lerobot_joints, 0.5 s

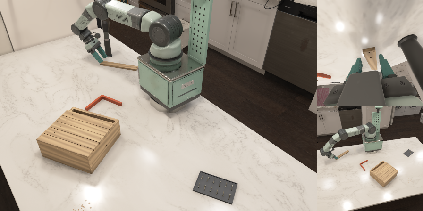R joints 72 80 -9 51 -4 81 -21, 83 -546 41, -32 45 -83, -81 -59 -1, 51. Camera 762 914 913, -48 -62 -62, -79 61 0
{"j1.pos": 72.2, "j2.pos": 79.8, "j3.pos": -8.6, "j4.pos": 51.4, "j5.pos": -3.6, "j6.pos": 81.0, "j7.pos": -20.6, "grip.pos": 55}

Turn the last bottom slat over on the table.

{"j1.pos": 72.4, "j2.pos": 80.3, "j3.pos": -8.6, "j4.pos": 50.8, "j5.pos": -3.6, "j6.pos": 81.0, "j7.pos": -20.6, "grip.pos": 55}
